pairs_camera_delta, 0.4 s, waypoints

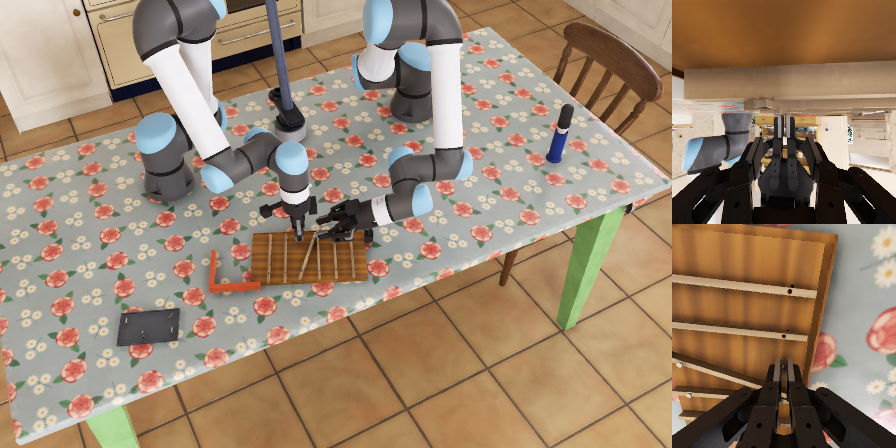R -102 24 1819, 2 68 73, -14 -73 67, 5. L -32 8 1803, -92 26 28, 0 73 -68, 48. Camera 2151, -1 -68 -73

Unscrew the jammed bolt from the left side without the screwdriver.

R: position x=+0 y=+5 z=+2 rotation rx=-0.3 ry=-0.2 rz=+0.2 grip=-4 | L: position x=-1 y=+0 z=+0 rotation rx=+0.0 ry=+0.0 rz=-0.2
